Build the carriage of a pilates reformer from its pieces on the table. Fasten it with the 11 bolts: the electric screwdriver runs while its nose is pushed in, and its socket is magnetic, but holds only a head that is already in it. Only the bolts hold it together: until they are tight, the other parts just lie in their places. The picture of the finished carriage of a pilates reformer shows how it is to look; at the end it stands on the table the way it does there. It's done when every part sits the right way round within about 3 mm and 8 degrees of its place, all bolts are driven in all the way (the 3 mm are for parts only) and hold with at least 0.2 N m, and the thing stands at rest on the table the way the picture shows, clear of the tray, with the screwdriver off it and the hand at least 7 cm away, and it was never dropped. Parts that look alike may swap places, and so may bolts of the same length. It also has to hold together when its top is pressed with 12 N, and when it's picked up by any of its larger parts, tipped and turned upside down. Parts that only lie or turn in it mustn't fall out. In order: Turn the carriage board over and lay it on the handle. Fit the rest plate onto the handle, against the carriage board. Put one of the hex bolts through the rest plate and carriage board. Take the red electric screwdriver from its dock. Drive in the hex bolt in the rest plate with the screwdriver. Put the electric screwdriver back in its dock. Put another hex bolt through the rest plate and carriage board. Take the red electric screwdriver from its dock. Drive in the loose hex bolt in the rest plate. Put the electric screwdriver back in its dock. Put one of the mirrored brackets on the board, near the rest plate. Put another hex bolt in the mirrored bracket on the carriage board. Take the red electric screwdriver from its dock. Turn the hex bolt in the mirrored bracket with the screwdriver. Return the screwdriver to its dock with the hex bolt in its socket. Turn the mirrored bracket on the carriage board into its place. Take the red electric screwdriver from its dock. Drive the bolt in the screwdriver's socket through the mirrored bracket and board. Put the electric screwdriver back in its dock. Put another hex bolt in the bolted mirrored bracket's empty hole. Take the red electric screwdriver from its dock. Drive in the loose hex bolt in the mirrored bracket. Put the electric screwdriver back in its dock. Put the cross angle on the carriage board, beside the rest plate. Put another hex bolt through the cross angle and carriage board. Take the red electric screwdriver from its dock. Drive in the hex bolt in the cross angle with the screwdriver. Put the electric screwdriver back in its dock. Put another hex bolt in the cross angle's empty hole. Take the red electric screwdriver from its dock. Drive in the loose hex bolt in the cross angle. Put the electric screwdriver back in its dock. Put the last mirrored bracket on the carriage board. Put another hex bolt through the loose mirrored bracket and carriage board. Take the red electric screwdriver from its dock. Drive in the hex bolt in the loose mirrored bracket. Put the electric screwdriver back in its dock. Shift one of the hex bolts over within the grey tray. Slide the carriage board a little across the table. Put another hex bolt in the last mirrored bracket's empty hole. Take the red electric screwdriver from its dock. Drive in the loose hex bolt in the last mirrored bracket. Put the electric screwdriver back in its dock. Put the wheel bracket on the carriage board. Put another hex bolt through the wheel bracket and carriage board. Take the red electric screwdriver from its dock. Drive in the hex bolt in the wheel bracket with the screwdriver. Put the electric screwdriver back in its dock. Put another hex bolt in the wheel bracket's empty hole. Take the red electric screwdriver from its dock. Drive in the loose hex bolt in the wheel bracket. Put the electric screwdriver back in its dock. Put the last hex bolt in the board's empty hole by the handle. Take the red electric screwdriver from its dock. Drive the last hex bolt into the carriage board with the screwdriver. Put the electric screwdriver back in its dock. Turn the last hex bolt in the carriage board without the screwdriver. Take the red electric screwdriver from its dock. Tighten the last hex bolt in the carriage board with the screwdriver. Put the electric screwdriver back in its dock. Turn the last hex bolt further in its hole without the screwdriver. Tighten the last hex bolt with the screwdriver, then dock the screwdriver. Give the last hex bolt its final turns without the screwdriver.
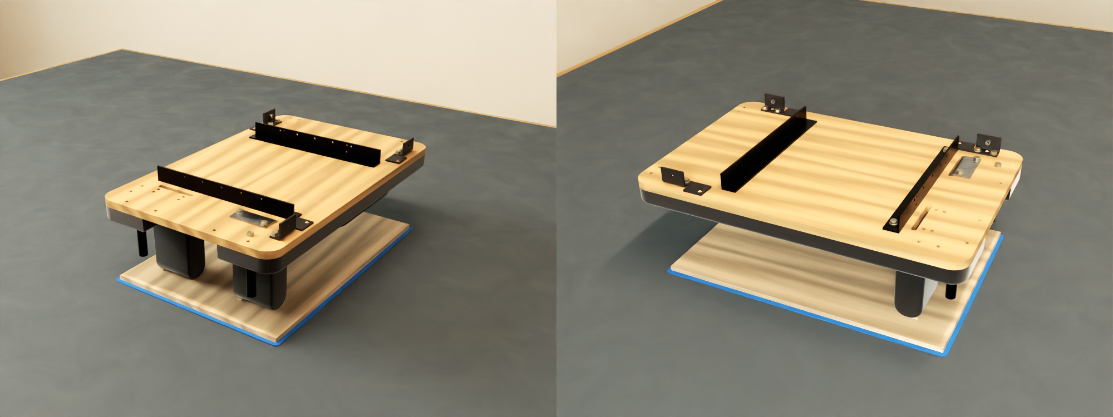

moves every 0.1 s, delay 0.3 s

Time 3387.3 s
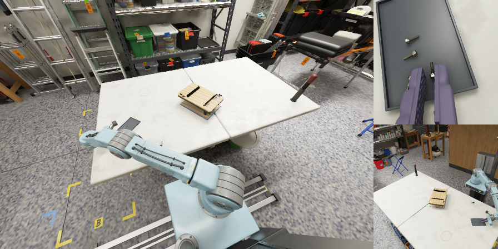C552 R396672374545558568583500444011e441607311

hold
R500500500
hold
R500499501
hold
R500497500
R500496500
R500496500
